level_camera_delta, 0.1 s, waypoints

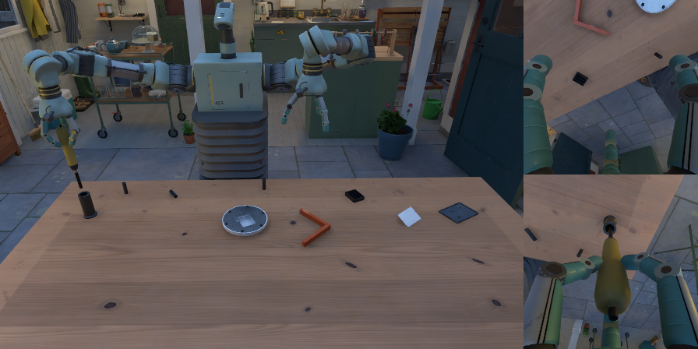R -638 489 1046, 0 100 0, -97 0 25, 25, tips 0 -20 145, 19 11 145, -17 10 146. L 148 440 1082, 0 100 0, -100 0 -1, 142, tips 0 82 147, 71 -41 147, -71 -41 147. Base. Camera 1545, -1 51 86, 100 1 0

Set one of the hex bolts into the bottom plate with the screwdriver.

R500492500500501500486t500528483i466478473m534479472 L501500500 B500500500
